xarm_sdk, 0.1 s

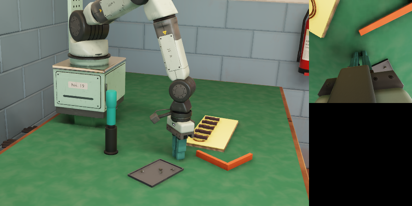R 404 -252 14, 0 0 -100, 65 -76 0, 14. Camera 577 -1385 552, -21 93 -31, 97 24 4
arm.set_servo_cartesian([403.8, -251.7, 13.8, 179.9, -0.1, 40.6])
arm.set_gripper_position(125)

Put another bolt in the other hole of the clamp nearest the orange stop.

arm.set_servo_cartesian([403.9, -251.6, 13.9, 179.9, -0.1, 40.6])
arm.set_gripper_position(97)
